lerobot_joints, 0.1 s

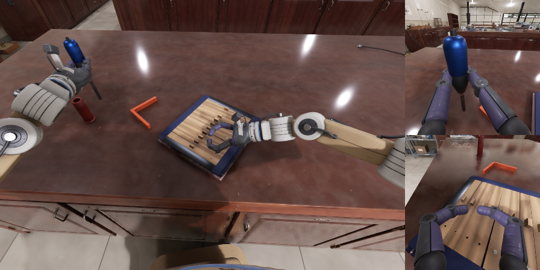R joints 50 39 -67 85 -29 13 137, 485 -83 65, 31 86 -41, 94 -34 0, 14, tips 0 -15 130, 0 15 131. L joints 44 33 -38 97 2 -42 139, 666 256 270, 99 -10 -12, -10 -99 5, 17, tips 0 -9 150, 0 -43 157. Torso joints 443. Base. Head -8 50. Camera 104 -11 547, 63 -9 -77, -14 -99 0
{"right_j1.pos": 50.3, "right_j2.pos": 39.4, "right_j3.pos": -66.5, "right_j4.pos": 85.1, "right_j5.pos": -29.5, "right_j6.pos": 13.2, "right_j7.pos": 137.4, "right_grip.pos": 11, "right_thumb_x.pos": 0.0, "right_thumb_y.pos": -15.3, "right_thumb_z.pos": 129.9, "right_index_x.pos": 0.0, "right_index_y.pos": 15.2, "right_index_z.pos": 130.7, "left_j1.pos": 43.8, "left_j2.pos": 32.6, "left_j3.pos": -38.0, "left_j4.pos": 97.3, "left_j5.pos": 1.8, "left_j6.pos": -42.0, "left_j7.pos": 138.7, "left_grip.pos": 13, "left_thumb_x.pos": 0.0, "left_thumb_y.pos": -9.4, "left_thumb_z.pos": 149.8, "left_index_x.pos": 0.0, "left_index_y.pos": -42.6, "left_index_z.pos": 156.6, "t1.pos": 442.8, "forward.pos": 0.0, "left.pos": 0.0, "turn_left.pos": 0.0, "pan.pos": -8.1, "tilt.pos": 50.1}

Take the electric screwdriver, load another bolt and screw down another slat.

{"right_j1.pos": 50.3, "right_j2.pos": 39.4, "right_j3.pos": -66.6, "right_j4.pos": 85.1, "right_j5.pos": -29.5, "right_j6.pos": 13.2, "right_j7.pos": 137.4, "right_grip.pos": 11, "right_thumb_x.pos": 0.0, "right_thumb_y.pos": -14.9, "right_thumb_z.pos": 129.9, "right_index_x.pos": 0.0, "right_index_y.pos": 15.3, "right_index_z.pos": 130.6, "left_j1.pos": 45.0, "left_j2.pos": 33.2, "left_j3.pos": -37.8, "left_j4.pos": 93.6, "left_j5.pos": 4.5, "left_j6.pos": -42.4, "left_j7.pos": 137.5, "left_grip.pos": 2, "left_thumb_x.pos": 2.0, "left_thumb_y.pos": -60.4, "left_thumb_z.pos": 104.8, "left_index_x.pos": -2.0, "left_index_y.pos": 26.2, "left_index_z.pos": 138.6, "t1.pos": 443.1, "forward.pos": 0.0, "left.pos": 0.0, "turn_left.pos": 0.0, "pan.pos": -8.0, "tilt.pos": 50.1}
